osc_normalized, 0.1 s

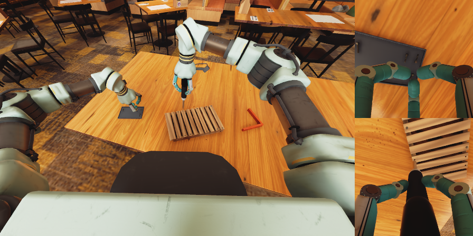R 566 -19 200, -1 2 -100, -87 49 2, 22, tips 0 -17 146, 23 9 146, -13 9 146. L 577 263 62, 25 -12 -96, 71 -66 26, 12, tips 0 14 133, 12 -7 133, -12 -7 132. Base. Camera 101 3 599, 58 1 -81, 2 -100 0

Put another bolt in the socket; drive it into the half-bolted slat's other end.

[0.000, 0.000, 0.000, 0.000, 0.000, 0.000, 0.90, 0.000, 0.000, 0.000, 0.000, 0.000, 0.000, 0.000, 0.000, 0.000, 0.019, 0.019, -0.023, 0.001, 0.050, 0.117, 0.84, 0.000, 0.000, 0.000, 0.000, 0.000, 0.000, 0.000, 0.000, 0.000, 0.000, 0.000, 0.000]
